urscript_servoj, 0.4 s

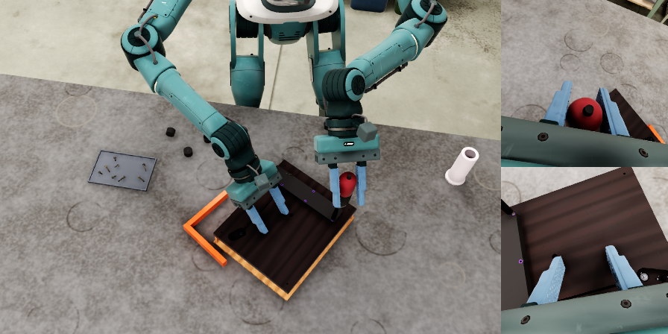R joints 76 35 -85 74 -100 45 0, 651 -137 826, 48 39 -78, 63 -78 0, 56. L joints 90 -1 -76 50 -137 70 51, 716 -10 1006, 74 1 -67, -2 -100 -3, 34. Torso joints 310. Base. Camera 1154 -239 1830, -54 6 -84, 10 100 0
servoj([1.3269, 0.6107, -1.4841, 1.2874, -1.7484, 0.7890, -0.0020]) # right
rq_move(126) # right
servoj([1.5772, -0.0261, -1.3325, 0.8680, -2.3834, 1.2201, 0.8964]) # left
rq_move(177) # left
set_torso([0.310])
set_base([0.000, 0.000, 0.0000])

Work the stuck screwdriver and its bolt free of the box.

servoj([1.3102, 0.5926, -1.4973, 1.2555, -1.7453, 0.7928, -0.0178]) # right
rq_move(125) # right
servoj([1.5732, -0.0207, -1.3341, 0.8681, -2.3901, 1.2086, 0.8964]) # left
rq_move(231) # left
